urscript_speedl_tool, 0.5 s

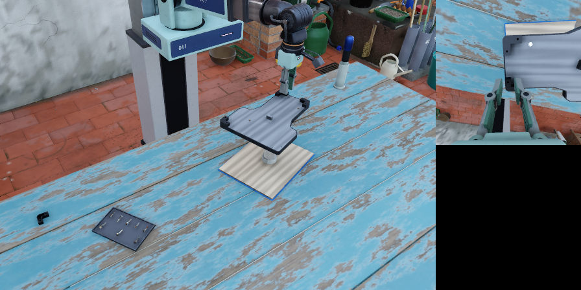R 223 655 1061, 0 100 0, -63 0 -78, 23. Base. Camera 878, 0 65 76, 100 0 0

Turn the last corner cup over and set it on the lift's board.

speedl(in_tool([0.000, 0.000, -0.014, 0.00, 0.00, 0.00]), a=5)
rq_move(194)
set_base([0.000, 0.000, 0.000])
